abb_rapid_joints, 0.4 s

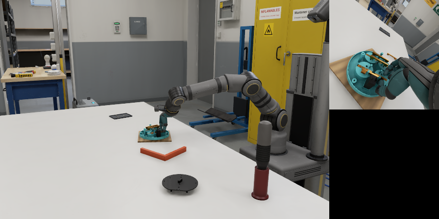R joints -16 40 -34 69 -18 69 100, 569 -157 32, 16 -4 -99, -20 -98 1, 8, tips 15 25 91, 15 54 92, 5 36 63. Torso joints 310. Base. Camera 1077 1048 448, -39 -89 -23, -92 40 -1
MoveAbsJ [-15.8,40.0,-34.1,69.2,-17.5,68.9,99.6], vmax, fine, tool0;
g_MoveTo 7.6;
Set_thumb [14.5,25.1,90.9];
Set_index [14.7,54.2,91.6];
Set_middle [4.6,36.4,62.5];
Set_torso [310.4];
Set_base [0.0,0.0,0.0];

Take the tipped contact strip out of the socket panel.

MoveAbsJ [-13.0,42.1,-32.0,63.6,-17.1,73.6,90.6], vmax, fine, tool0;
g_MoveTo 7.8;
Set_thumb [14.8,24.8,90.0];
Set_index [14.6,54.3,91.6];
Set_middle [4.5,36.5,62.6];
Set_base [-0.1,-0.3,0.0];
